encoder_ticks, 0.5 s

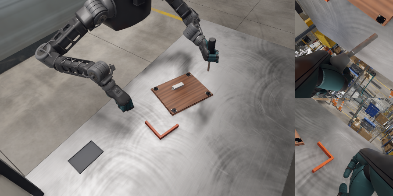R joints -28 61 30 122 64 -66 6, 437 -440 173, 0 0 -100, 99 17 0, 7, tips 17 31 106, 18 62 108, 7 44 75, -10 40 66. L joints 35 30 -50 116 -9 -65 -50, 616 118 255, 88 46 -8, -40 83 38, 0, tips 37 -65 102, 19 -35 72, 5 -34 71, -9 -30 67. Torso joints 331. Base. Camera 936 -801 962, -45 47 -76, 72 69 0
1735,2740,2385,3440,2772,1301,2118,7,17,31,106,18,62,108,7,44,75,-10,40,66,2444,2391,1483,3372,1950,1311,1479,0,37,-65,102,19,-35,72,5,-34,71,-9,-30,67,331,0,0,2048

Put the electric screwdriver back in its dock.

1735,2740,2385,3440,2772,1301,2118,6,18,31,106,18,61,108,7,44,75,-10,40,67,2427,2545,1614,3391,2130,1380,1488,0,34,-71,98,22,-44,57,6,-44,54,-10,-42,48,331,0,0,2048
